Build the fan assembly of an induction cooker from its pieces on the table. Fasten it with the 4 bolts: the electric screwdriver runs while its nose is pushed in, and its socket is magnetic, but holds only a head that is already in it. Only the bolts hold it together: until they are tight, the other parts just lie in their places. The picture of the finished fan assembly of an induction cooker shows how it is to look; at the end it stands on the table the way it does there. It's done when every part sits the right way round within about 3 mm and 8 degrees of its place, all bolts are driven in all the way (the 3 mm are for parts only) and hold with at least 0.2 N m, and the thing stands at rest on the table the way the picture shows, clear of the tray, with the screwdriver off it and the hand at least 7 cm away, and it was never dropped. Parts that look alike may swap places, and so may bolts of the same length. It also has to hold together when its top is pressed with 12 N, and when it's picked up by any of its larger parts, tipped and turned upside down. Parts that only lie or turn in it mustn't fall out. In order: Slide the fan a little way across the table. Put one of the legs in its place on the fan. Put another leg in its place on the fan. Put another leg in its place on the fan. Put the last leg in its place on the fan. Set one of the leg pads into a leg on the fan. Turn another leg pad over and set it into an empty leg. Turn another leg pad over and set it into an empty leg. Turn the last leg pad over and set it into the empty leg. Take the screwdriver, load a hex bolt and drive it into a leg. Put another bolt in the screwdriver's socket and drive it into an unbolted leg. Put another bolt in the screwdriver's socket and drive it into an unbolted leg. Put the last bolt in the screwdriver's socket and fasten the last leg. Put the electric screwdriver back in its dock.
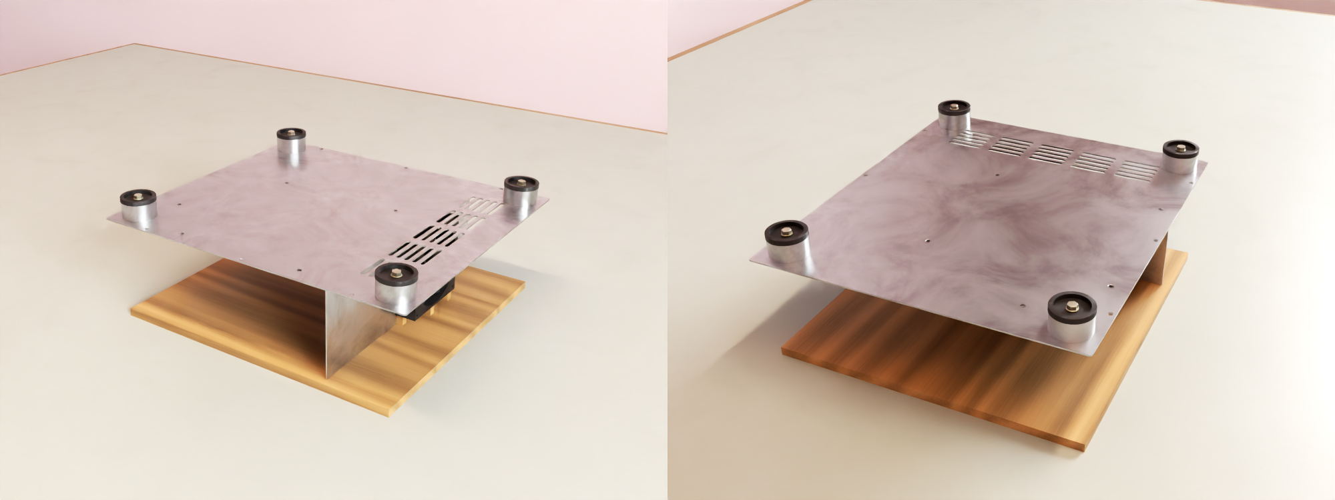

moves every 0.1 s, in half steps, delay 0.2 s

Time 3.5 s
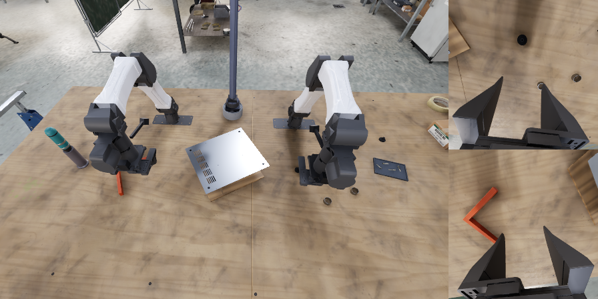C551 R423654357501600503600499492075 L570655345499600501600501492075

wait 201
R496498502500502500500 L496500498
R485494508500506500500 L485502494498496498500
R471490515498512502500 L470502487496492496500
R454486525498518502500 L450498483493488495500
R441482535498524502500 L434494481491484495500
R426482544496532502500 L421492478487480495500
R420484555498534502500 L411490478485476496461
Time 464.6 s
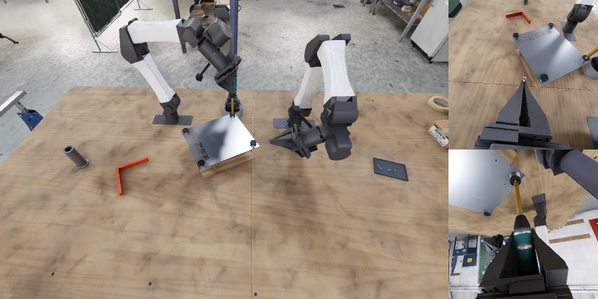C551 R506625422567572480527501596033 L535636363418558502511512599002

R432582518
hold
hold
hold
R432582518
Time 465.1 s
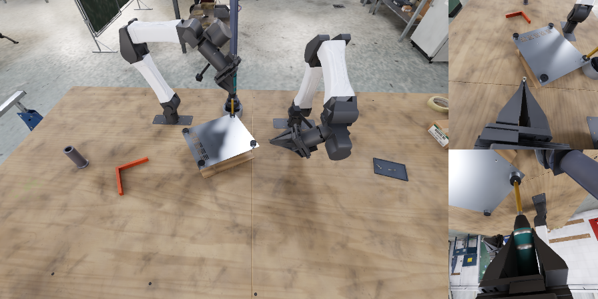C551 R506626422567571480527501596033 L535636363418558502511512599002

hold
hold
hold
hold
R432582518
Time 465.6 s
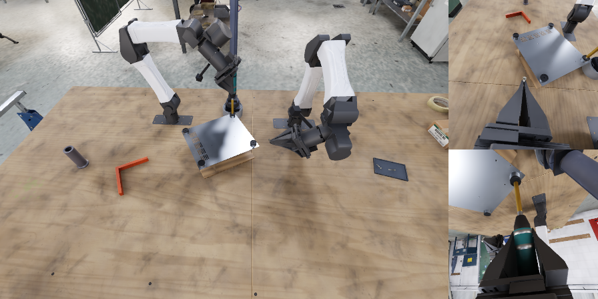C551 R506626422567571480527501596033 L535636363418558502511512599002

hold
hold
hold
R432582518
hold
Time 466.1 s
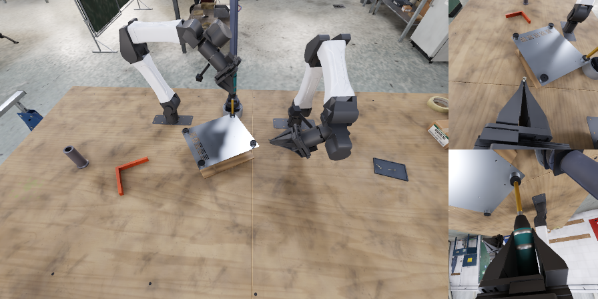C551 R506626422567572480527501596033 L535636363418558502511512599002

hold
R432582518
hold
R432582518
R431582516
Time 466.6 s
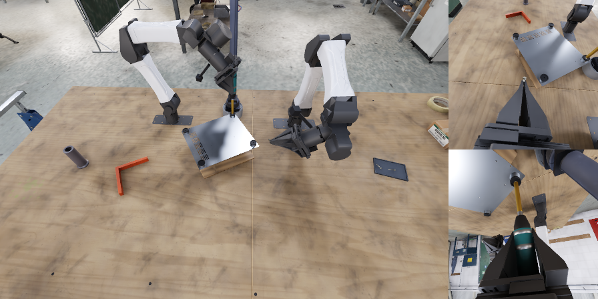C551 R506626422567572480528501596033 L535636363418558502511512599002

hold
hold
R433582517
hold
R432584518
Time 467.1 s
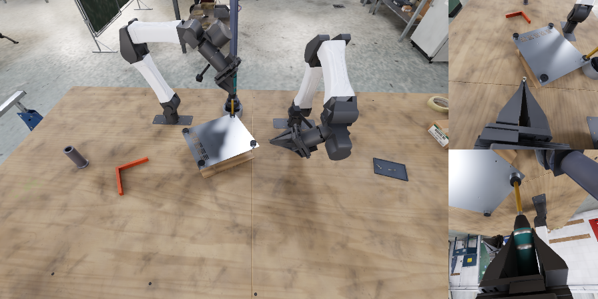C551 R506626422567572480528501596033 L535636363418558502511512599002

hold
hold
hold
hold
hold
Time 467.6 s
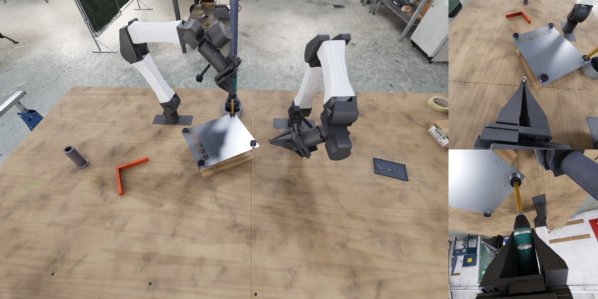C551 R506627422567572480527501596033 L535636363418558502511512599002

R433582517
hold
hold
R432584518
hold
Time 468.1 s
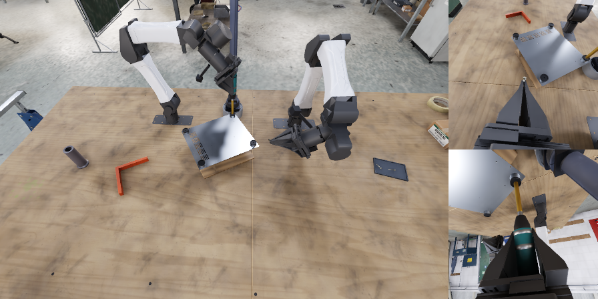C551 R506627422567572480527501596033 L535636363418558502511512599002

hold
hold
hold
R432582518
hold
